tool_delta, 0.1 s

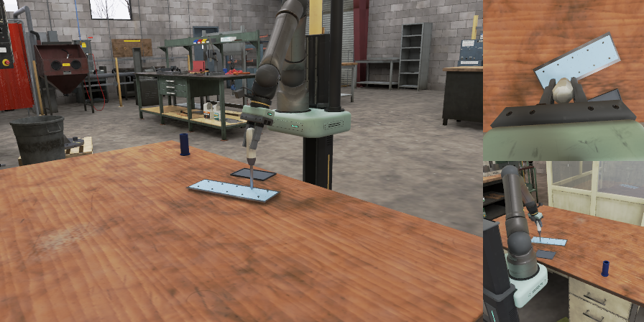R 17 286 1266, -28 94 -20, -60 -1 80, 30. Base. Camera 1209, -1 26 97, 100 3 0

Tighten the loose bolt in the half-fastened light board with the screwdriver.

R499500503500500500470
